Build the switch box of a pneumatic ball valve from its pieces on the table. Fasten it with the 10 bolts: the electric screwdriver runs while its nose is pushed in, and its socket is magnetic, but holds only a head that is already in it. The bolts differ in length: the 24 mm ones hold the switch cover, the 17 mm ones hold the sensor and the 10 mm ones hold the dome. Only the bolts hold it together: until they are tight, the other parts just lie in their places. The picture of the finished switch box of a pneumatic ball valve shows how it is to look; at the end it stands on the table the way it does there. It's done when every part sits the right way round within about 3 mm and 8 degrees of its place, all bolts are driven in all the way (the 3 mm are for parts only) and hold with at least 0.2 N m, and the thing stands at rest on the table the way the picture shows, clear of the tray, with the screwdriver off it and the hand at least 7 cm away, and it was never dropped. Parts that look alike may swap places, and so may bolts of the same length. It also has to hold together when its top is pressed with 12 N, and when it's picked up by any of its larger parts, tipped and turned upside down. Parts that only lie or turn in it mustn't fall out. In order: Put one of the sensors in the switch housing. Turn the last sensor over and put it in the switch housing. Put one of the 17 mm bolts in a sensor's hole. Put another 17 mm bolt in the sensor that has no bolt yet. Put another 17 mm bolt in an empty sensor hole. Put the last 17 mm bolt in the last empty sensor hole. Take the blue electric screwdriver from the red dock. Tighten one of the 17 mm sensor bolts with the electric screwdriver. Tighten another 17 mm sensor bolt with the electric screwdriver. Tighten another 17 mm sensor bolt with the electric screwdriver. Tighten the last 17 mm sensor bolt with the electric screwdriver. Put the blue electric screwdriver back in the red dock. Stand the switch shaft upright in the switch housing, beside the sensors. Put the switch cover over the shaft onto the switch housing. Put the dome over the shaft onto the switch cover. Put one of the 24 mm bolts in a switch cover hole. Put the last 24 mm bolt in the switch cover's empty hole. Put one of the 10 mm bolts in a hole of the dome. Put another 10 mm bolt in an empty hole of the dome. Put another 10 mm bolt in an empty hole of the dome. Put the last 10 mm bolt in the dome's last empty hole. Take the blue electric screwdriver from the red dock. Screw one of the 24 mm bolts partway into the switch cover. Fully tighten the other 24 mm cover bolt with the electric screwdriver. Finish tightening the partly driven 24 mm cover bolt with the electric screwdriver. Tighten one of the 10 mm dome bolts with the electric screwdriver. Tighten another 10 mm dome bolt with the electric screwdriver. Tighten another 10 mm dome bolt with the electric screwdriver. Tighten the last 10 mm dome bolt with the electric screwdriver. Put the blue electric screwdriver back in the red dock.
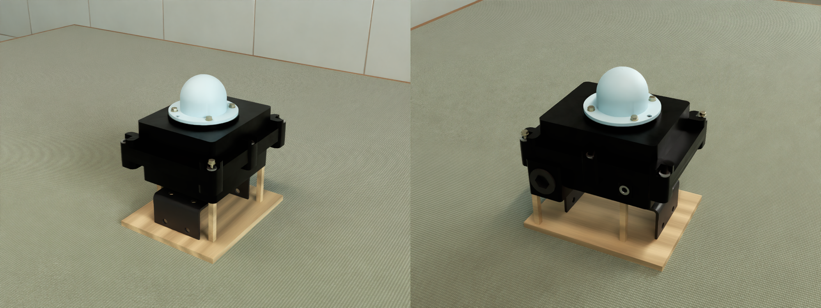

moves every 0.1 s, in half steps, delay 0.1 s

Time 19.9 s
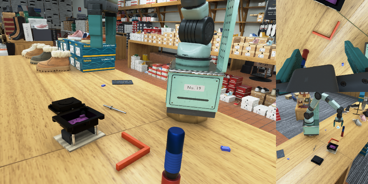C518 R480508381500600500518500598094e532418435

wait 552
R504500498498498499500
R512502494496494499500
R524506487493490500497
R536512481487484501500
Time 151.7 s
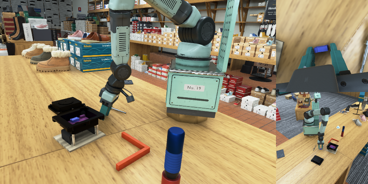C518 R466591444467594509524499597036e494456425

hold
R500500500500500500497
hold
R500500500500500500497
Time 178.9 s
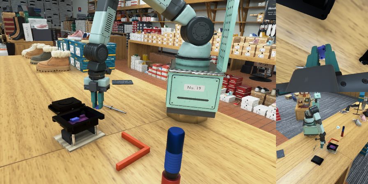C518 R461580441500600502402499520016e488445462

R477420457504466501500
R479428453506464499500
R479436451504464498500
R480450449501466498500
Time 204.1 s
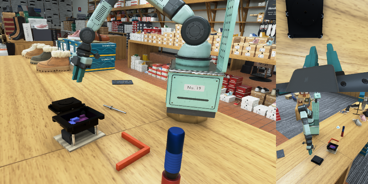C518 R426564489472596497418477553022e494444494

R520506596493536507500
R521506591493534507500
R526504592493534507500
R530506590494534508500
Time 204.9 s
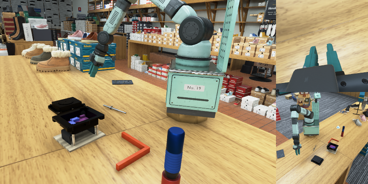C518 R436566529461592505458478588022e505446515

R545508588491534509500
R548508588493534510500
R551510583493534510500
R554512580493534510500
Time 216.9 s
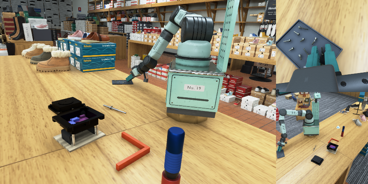C518 R486588592437565542555500583016e563480558

R496506499
R498504499
R498504499
hold
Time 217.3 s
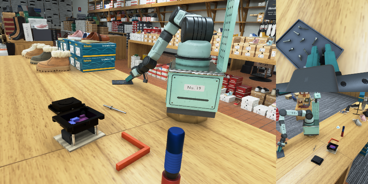C518 R485589592437565543555499583016e562481558

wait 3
R500502500500500500497
hold
R500502500500500500497
R501502498498500499497
hold
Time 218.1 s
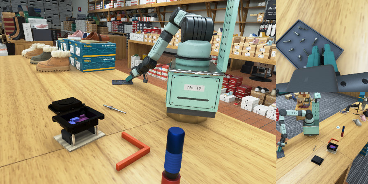C518 R485589592437564543555499583013e563481558

R500502500500500500497
R500502500500500500497
hold
R500502500500500500497
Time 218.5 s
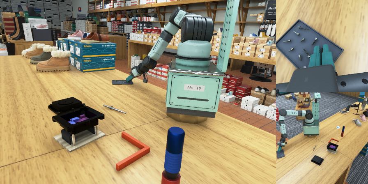C518 R485589592437565542555500583007e563481558

hold
hold
hold
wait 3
Re438470490
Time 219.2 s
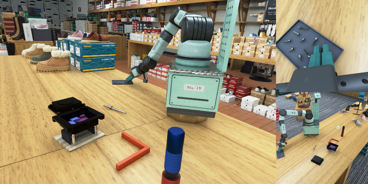C518 R485589592437565542555500583006e563481558

hold
hold
R502502501
hold
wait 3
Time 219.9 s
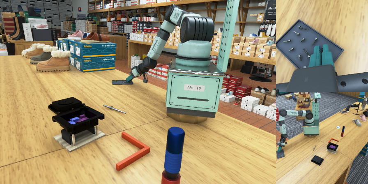C518 R485589592436565542555500583006e555477557

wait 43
R500500500
R500498500
R498492499
R490484493500496497500
R479478485500492497500
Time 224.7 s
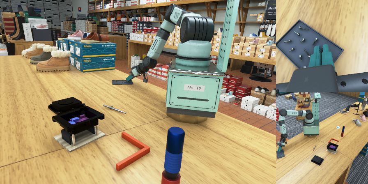C518 R485588592437565542555500583006e555477557

R464476472499484494500
R452474461498478489500
R435474446499472484500
R428474439499470484500
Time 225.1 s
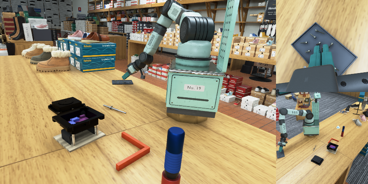C518 R476583585436569534544497590006e550471554

R427478433499468484500
R431482434502468484500
R431482429503466482500
R434482426501466481500
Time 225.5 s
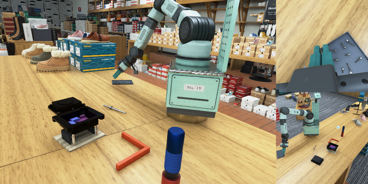C518 R461579571438576519521493597006e538463549

R437484423501468481500
R441484424503468482500
R443486418504468483500
R446484417504468483500
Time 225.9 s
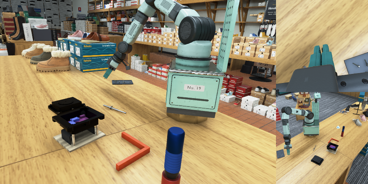C518 R448575554446584506496490599006e525458541

R450484415504468483500
R452484412506468482500
R454486409507468483500
R457486408507468483500
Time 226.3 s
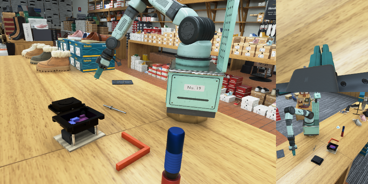C518 R438572536457590499472488595006e514454531

R461488406508468481500
R466488407510470483500
R470488405510470483500
R472488404510470483500
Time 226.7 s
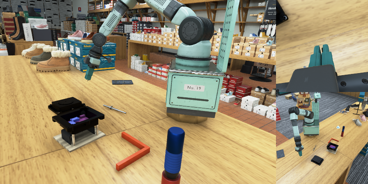C518 R430569516469595496449487585006e503452518

R476488399512470484500
R481490398512470484500
R484490398513470485500
R487490397513472485500
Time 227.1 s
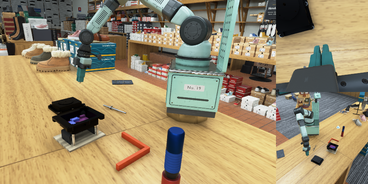C518 R426567495482598499430488570006e494451504

R491490398513472485500
R494492398515472486500
R497492397516472487500
R501492398516472487500
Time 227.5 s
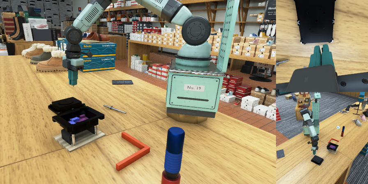C518 R424565473491599507416489553006e487451488

R507494400516472487500
R511496402516474487500
R515496400518474488500
R520496403520474489500
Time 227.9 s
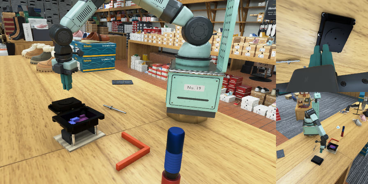C518 R426564452498598519406492534006e483453471

R523496401519474491500
R527496404519476491500
R530496406520476492500e502522421
R534496404520476492500
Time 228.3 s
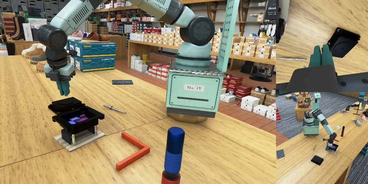C518 R430563434500595531402494517006e483457453

R540498403522476493500
R540500409521478495500
R540504416520480497500
R539508425518482498500
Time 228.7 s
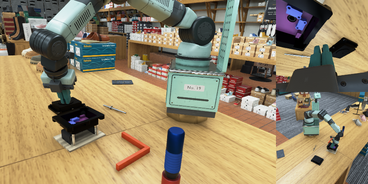C518 R438562414498589545400498499006e485462436

R532514442514484498500
R523518457511488498500
R512520476
R505520489503498500500
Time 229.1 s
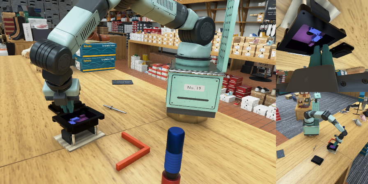C518 R446565400493584554401500487006e489468423

R500516497
R500512500
hold
hold
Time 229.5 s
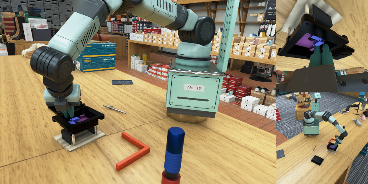C518 R446568400493583555401500487006e489472421

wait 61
R499502502
R500504503
R499508504
R500508507
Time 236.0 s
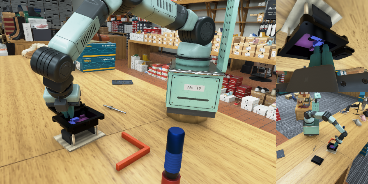C518 R446569400493583555401500487006e489472421

R499510509
R499510509
R499510509
R498508506
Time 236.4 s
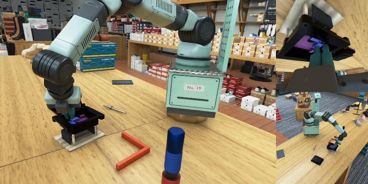C518 R446570401493583555401500487006e489472421

R498508503
R499508502
R500506500
R500504500
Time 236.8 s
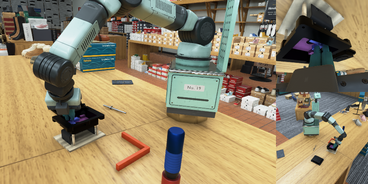C518 R445572402493583555401500487006e488473422

hold
R500502500
hold
hold
hold
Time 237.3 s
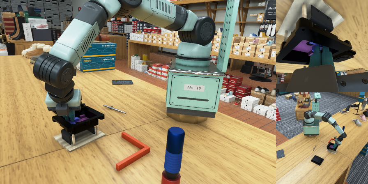C518 R445573402493583555401500487006e488474421

R500502500
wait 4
R500502500
hold
hold
hold
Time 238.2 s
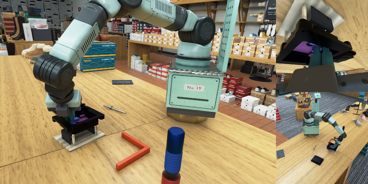C518 R445574402493583555401500487006e488474421

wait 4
Re527486465
hold
R501502498
hold
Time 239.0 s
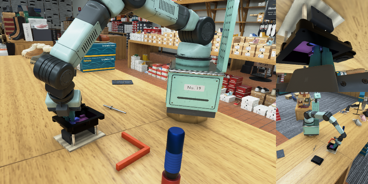C518 R445574402493583555401500487006e492472417

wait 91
R500500500
hold
R500500500500500500505
hold
hold
hold
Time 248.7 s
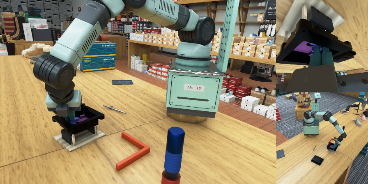C518 R445574402493583555401500487006e492473417

R500498500
R501496498
R502490497
R502484494
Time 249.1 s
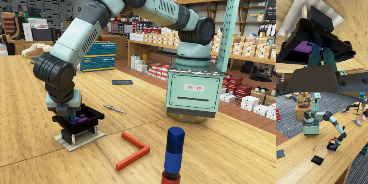C518 R445573402493583555401500487011e492472417

R498474496
R492468501500502503500
R484464516503506507500
R476466534506510512500
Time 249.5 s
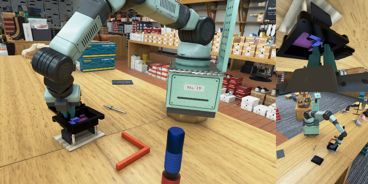C518 R445569401493583555401500487011e493469417

R467472557508514516500
R456480576511518520500
R452486588512520521500
R454490595512520521500
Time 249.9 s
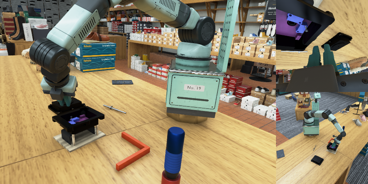C518 R438562413489579560401489497011e492465420

R456492596511518523500
R459496599513518524500
R464496602512516521500
R469498603512516521500
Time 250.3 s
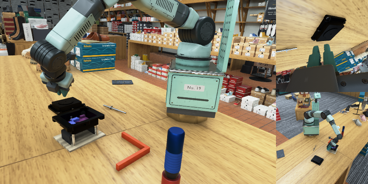C518 R428560433486571568404472509011e489465425

R470496604509514521500
R476498603509512521500
R481500607508512520500
R486502606509512519500
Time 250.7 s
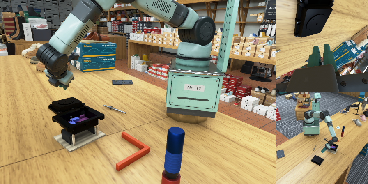C518 R422560455483564575411457516011e487465429

R489502602507510517500
R492504605504510518500e486498534
R496504605500510517500
R500502608498508516500
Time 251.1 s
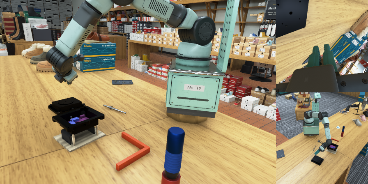C518 R419561477481558579419445521011e484465435

R504504606498506516504
R509506602497506515500
R513508603492508514500
R517508598490508515497
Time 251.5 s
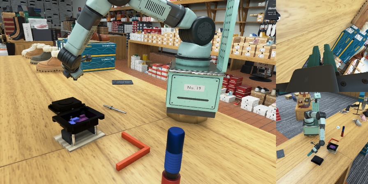C518 R420562500479557579427436526015e482464443

R522510604487508515500
R524512598485508514500
R527512597482508514500
R528514591479508512500
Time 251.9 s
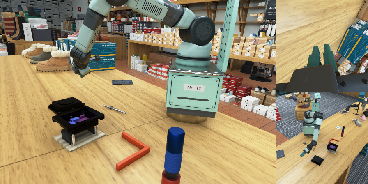C518 R424564521477562575436432537012e480463452

R534514590476510513500
R538514591475512514500
R542516586474512513500
R543518585469512512500
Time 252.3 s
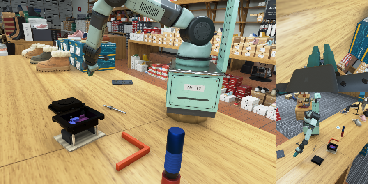C518 R430567539476570567445433550012e479463462

R544518580469512512500
R544518576469512512500
R546518570466512513500e519492602
R547516565466512513500
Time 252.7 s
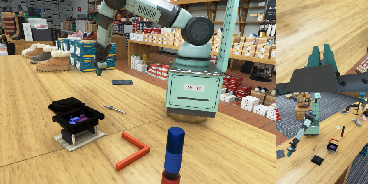C518 R440571558475582551457443570012e479463478

R546516560467510511500
R549516559467510511500
R548516554466510510500
R549514552464508509500
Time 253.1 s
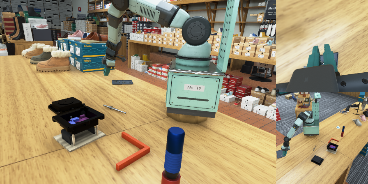C518 R450575571471590532468460586012e484463498

R550516550465506507504
R550516548465506507500
R549518542467504506500
R543516536471502506497
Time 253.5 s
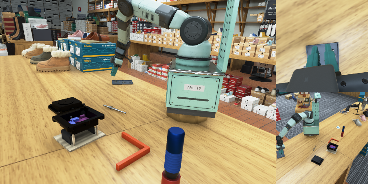C518 R460578582467594509475482595016e491469516

R535514527477500505500
R525510520483500503500
R514506512490500500500
hold
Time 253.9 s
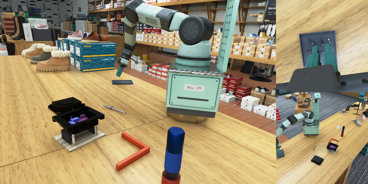C518 R468581588464593493476498597013e498477528

hold
hold
hold
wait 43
R500500500499500502500
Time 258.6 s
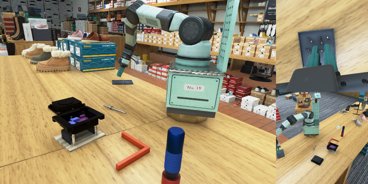C518 R469581589464593491476500597013e499478529

R498502499498500506500
R498504499497500510500
R496506499497500515500
R494508498495500521500
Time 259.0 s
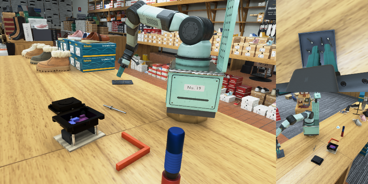C518 R468582589459591490476500597013e500478531

R492512494494500530500
R493512495493500534500
R491512496491502533500
R490510497492502531500
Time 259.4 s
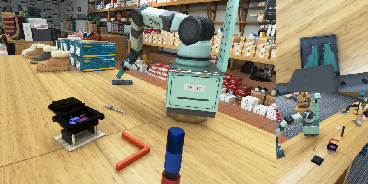C518 R467584588441580486476500597013e507480537

R491512499495500528500
R493514500495500524500
R493512500496500517500
R494510498499500509500
